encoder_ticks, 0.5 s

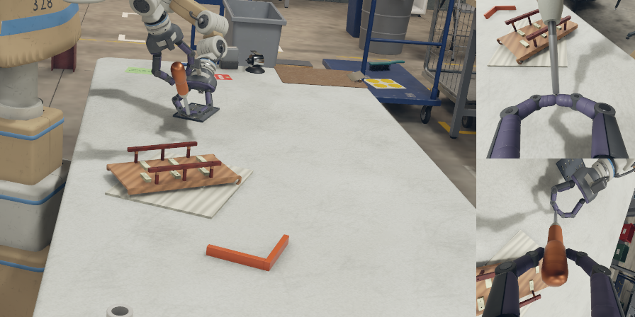R joints 97 11 -90 95 -62 -7 132, 432 28 216, 25 45 -86, 68 56 48, 29, tips 0 -24 145, 0 22 145. L joints 62 40 -78 74 -52 25 121, 430 147 72, 0 -77 -64, -100 0 0, 0, tips 0 8 128, 0 -6 129. Torso joints 500. Base. Camera 999 -1784 739, -20 91 -36, 96 25 9
3147,2168,1019,3133,1344,1963,3551,29,0,-24,145,0,22,145,2751,2500,1162,2894,1462,2327,3426,0,0,8,128,0,-6,129,500,0,0,2048

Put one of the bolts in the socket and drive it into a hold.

3147,2169,1020,3133,1344,1964,3551,14,0,0,135,0,-11,130,2751,2500,1162,2894,1462,2328,3425,12,0,15,129,0,-14,129,500,0,0,2048
